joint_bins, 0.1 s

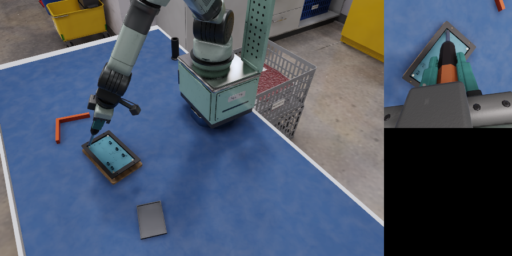R joints -36 39 -22 116 -37 25 79, 469 20 948, 27 -41 -87, -47 -85 26, 27. Camera 574 795 1602, -37 -62 -69, -86 51 0

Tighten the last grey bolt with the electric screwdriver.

130 125 130 129 129 130 125 0
